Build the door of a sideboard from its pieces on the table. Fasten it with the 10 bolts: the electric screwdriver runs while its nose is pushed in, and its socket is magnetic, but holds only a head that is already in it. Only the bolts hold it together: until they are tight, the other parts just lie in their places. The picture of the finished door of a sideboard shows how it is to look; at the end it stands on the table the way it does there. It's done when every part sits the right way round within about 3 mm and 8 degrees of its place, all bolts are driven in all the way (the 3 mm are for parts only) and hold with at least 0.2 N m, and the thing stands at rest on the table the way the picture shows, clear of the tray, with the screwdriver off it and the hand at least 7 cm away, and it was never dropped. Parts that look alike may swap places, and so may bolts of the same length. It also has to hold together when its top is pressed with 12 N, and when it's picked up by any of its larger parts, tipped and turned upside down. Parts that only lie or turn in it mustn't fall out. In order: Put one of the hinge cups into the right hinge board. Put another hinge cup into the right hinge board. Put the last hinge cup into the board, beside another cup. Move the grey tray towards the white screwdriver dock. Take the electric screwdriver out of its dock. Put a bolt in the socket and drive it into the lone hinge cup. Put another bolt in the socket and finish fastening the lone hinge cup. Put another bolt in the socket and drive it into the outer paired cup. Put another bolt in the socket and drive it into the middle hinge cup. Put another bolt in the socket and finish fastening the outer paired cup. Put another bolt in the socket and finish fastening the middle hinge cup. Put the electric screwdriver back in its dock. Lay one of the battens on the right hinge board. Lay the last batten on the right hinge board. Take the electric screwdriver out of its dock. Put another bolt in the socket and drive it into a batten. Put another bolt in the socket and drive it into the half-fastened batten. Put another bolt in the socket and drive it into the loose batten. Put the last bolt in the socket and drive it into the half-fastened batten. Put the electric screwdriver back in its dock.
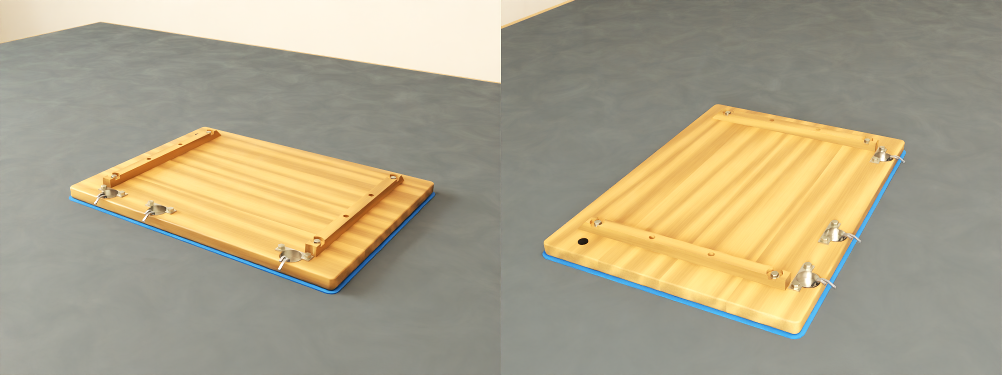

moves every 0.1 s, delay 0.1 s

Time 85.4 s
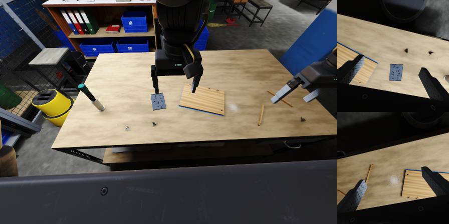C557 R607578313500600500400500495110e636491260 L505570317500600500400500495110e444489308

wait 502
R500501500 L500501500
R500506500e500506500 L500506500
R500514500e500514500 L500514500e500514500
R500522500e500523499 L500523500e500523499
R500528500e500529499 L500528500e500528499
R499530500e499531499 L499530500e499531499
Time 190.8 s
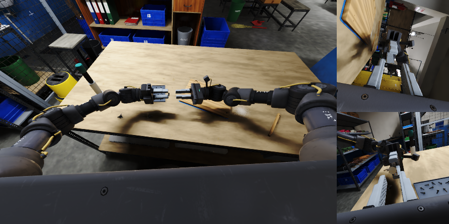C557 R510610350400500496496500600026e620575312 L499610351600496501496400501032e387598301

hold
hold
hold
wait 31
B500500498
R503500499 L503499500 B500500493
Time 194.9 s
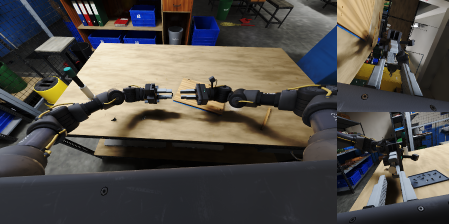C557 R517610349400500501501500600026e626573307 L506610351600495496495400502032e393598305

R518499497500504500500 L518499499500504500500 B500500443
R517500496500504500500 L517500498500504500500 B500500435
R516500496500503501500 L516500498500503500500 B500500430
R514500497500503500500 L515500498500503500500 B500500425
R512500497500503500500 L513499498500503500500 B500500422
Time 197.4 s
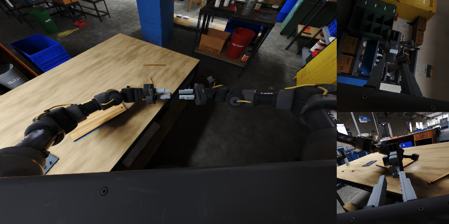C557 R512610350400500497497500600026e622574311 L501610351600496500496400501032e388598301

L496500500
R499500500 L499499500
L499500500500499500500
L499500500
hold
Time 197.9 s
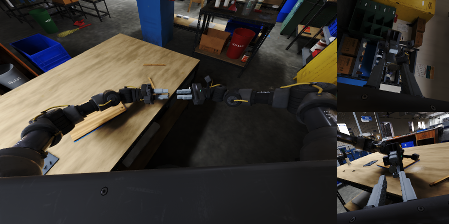C557 R511610350400500496496500600026e621574312 L499610351600496502496400502032e387598300

R500500500
R501500500
R500500500 L500500500
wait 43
L497500500497500501500
L491501500493500503500
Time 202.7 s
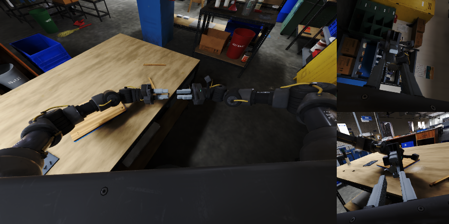C557 R511610350400500496496500600026e621574312 L499610351600496502496400502032e387598300

L481501499486500506500
L470501498478499509500
L459502499470498512500
L451502499464496514500
L447502498461494515500
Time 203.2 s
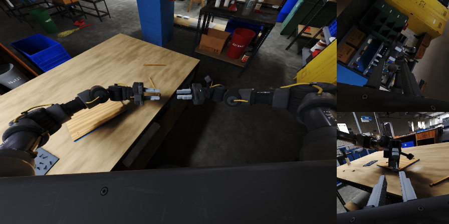C557 R511610350400500496496500600026e621574312 L486611351599511503509407537032e378593298

L446504498460492516500
L446503498461490516500
L446504498461488516500
L445503499461485517500
L445503499462483517500
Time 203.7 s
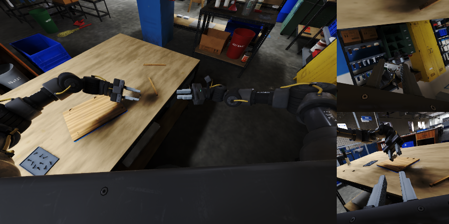C557 R511610350400500496496500600026e621574312 L458613350592539503516456588032e364580292

L445502500464481516500
L444503499465478516500e488472495
L445505498467476516500
L444506498468475517500
L445508498470473517500
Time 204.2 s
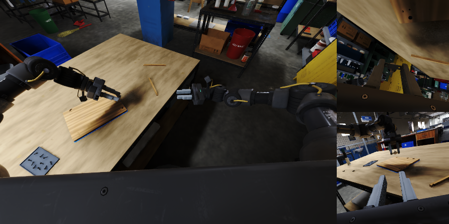C557 R511611350400500496496500600026e621575312 L430615349576564503483516597032e358567288

L445508500472471517500e495472500
L444510500473469517500e495466499
L443510500475468517500e497463500
L444511499477466517500e498470500
L444510500480465517500e500473501
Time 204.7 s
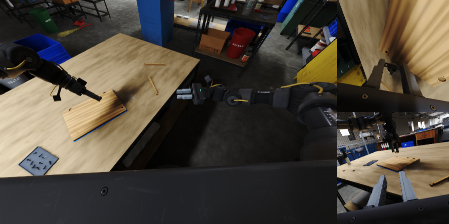C557 R511609350400500496496500600026e621574312 L403618349554584501432543559032e355551287

L443510499482464517500e502476502
L443511498484463517500e503479503
Re501503500 L443512499486462517500e503485502
L443511499488461518500e504488503
Re503504500 L444511499491461517500
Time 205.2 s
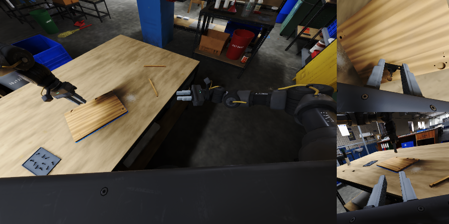C557 R511611350400500496496501600026e621575312 L371625348524597501404524485032e356541288

L447508500494463517500
L454510499495468514500
L463512498497474512500
L477510500499483508500
L488507500500491505500
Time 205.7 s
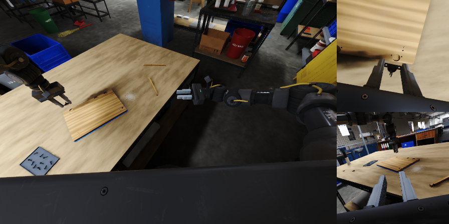C557 R511610350400500496496500600026e621575312 L352630347503600500420502440032e357542290

L496505500
hold
hold
hold
hold
hold
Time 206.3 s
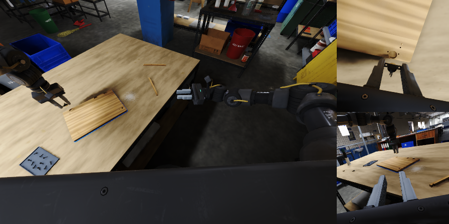C557 R511610350400500496496500600026e621575312 L350631347500600500423500437032e357543290

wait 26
L500500499499500500500
L502504498497500498500
L504510496495500496500
L506514494494500495500
L506516494493500495500
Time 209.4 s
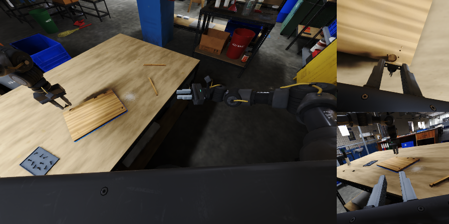C557 R511610350400500496496500600026e621575312 L350634346504600495423500437032e358544292

L504514496
L502511498
L500507499500500500500
L500504500
L500502500
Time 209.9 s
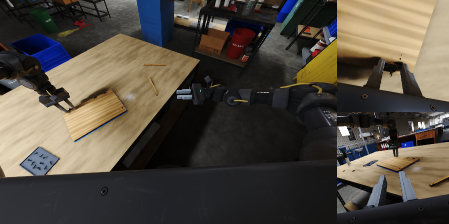C557 R511610350400500496496500600026e621575312 L352640345508599490423500437032e362549297

L500502500
R500500500 L500502501
L499502501
L499502502
L498502502501500501500
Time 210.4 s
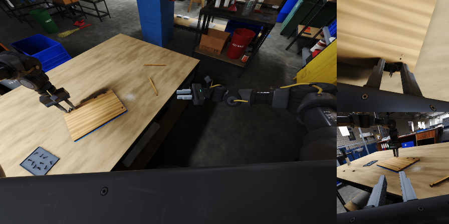C557 R511610350400500496496500600026e621575312 L352640345508599490423500437032e362549297

L498501501503500503500
L498500501505500504500
L498500501506500504500
L499500501505500504500
L499500501505500504500
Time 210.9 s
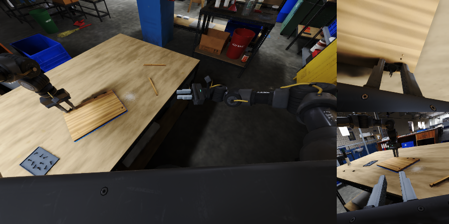C557 R511610350400500496496500600026e621575312 L352640345502600497423500437032e358548292

L498500500504500504500
L499500500504500503500
L500501501503500502500
L499501500
hold
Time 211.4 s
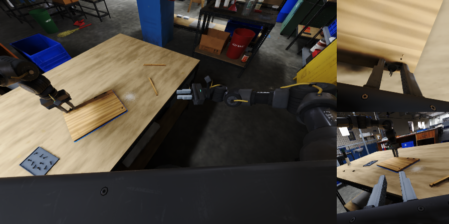C557 R511610350400500496496500600026e621575312 L352641346498600502422500437032e355548288

L499501500499500500500
L500501500
L500501500498500499500
L500501500498500498500
hold
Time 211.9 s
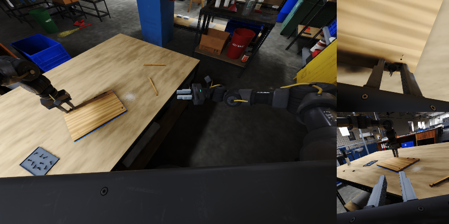C557 R511610350400500496496500600026e621575312 L352641345500600500422500437032e356548289

hold
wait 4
L500499500500500500515
L500500500500500500508
hold
hold
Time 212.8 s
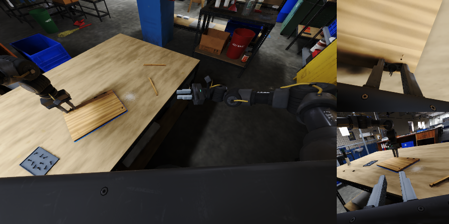C557 R511610350400500496496500600026e621575312 L352641345500600499422500437040e356548289

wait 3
L499497500
L499494501500500500472
L498493502
L498494503
L498496502
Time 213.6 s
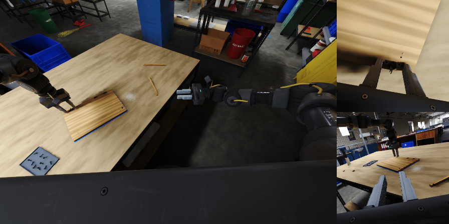C557 R511610350400500496496500600026e621575312 L351639346500600500422500437039e356548290

hold
L500501500
L500503500
L500505500
L500505500
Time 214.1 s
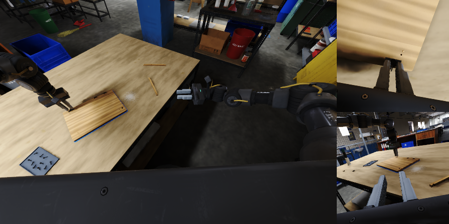C557 R511610350400500496496500600026e621575312 L351639346500600499422500437012e357548290

L500505500
L500504500
L501504499
hold
hold
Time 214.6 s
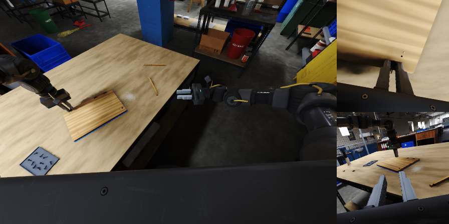C557 R511610350400500496496500600026e621575312 L351641347500600500423500437012e357549291

L500503500
hold
hold
hold
hold
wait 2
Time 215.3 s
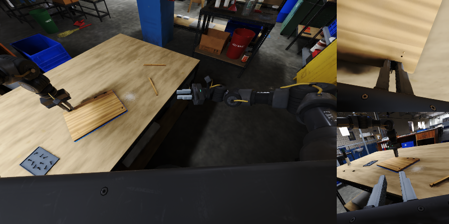C557 R511610350400500496496500600026e621575312 L351641347500600500423500437012e357549291

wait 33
L500502500
L500499500
L500494500500500500528
L500486500
L500479499
L500477500
L500481500e499487498
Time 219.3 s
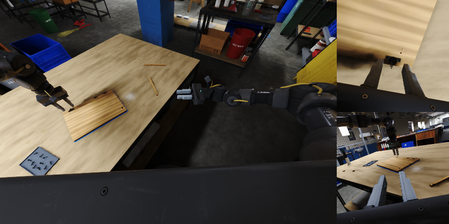C557 R511610350400500496496500600026e621575312 L351634347500600500423500437040e356545289

L500489500
hold
L500499500
hold
hold
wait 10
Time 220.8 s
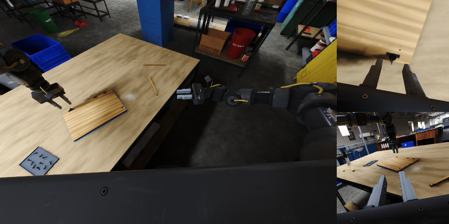C557 R511610350400500496496500600026e621574312 L351631346500600500423500437040e356543289

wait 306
L501499500
L504496499500504500500
L509491498500509500500
L518484496500517500500e498485495
L526477494500524500500
L533469492500532500500e498475492
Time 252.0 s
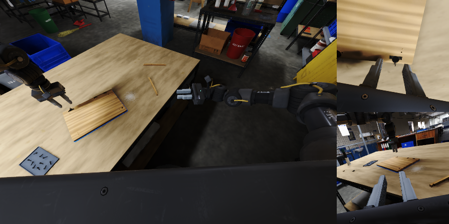C557 R511610350400500496496500600026e621574312 L356626345500600500413500451040e356540288

L537464490500538500500e501469493
L540461489500541500500
L541462489499541500500e506471497
L542463489499540499500e509467499
L543464489499541499500
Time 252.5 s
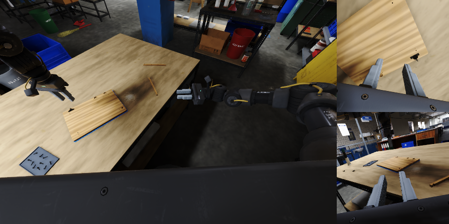C557 R511610350400500496496500600026e621574312 L375608341499600500401499514040e356526285

L544466489499540500500e513470502
L545467490499541500500e518466503
L546469490499541500500
L548470489500541499500e520469505
L549472488500541499500
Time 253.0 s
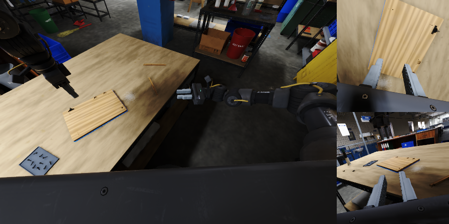C557 R511610350400500496496500600026e621574312 L399591334499600500439500579040e365507286

L549472488500541500500
L545475489499537500500
L539479490499532500500e522479505
L529485493499524499500
L518490496500515499500
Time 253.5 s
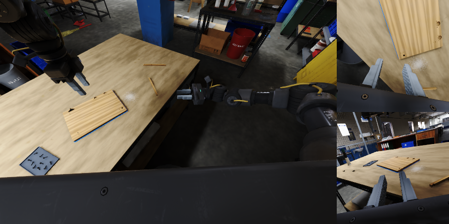C557 R511610350400500496496500600026e621574312 L419579329499600500494500600040e375496288

L509495498500508499500
hold
hold
hold
hold
hold
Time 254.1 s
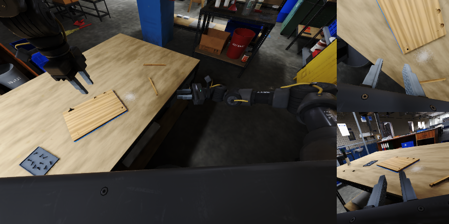C557 R511610350400500496496500600026e621574312 L422578329500600500502500600040e376495289

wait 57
R499500500 L499499499 B499500503
R495500500500499500500 L496499497500499500500 B495500512
R488500500500497500500 L490500492500497500500 B491500525
R478499500500495500500 L482500486500495500500 B486500538
R473498500500495500500 L477500482500494500500 B482499549
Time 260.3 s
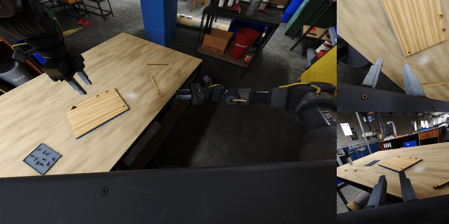C557 R507610350400499493493501600026e615575315 L419578327500600500499500600040e371496282

R472498499500495500500 L477500482500495500500 B478499560
R475499498501495500500 L480499482500495500500 B475498568
R479500498501495500500 L484499484500495500500 B472498573
R483499498500496500500 L487499487500496500500 B471498576
R488499499 L491499492 B469498578
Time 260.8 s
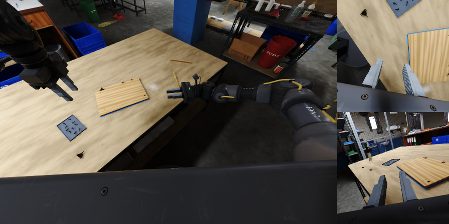C557 R496610350401499485485500599026e609577319 L410578320500600500490500600040e366499278

R491499499500499500500 L494499494500498501500 B469498580
B471498577
R501500500 L502500499500500500500 B473498574
R507501501 L506500504e505495503 B475498567
R512501502500502500500 L509500508500502500500 B477499559
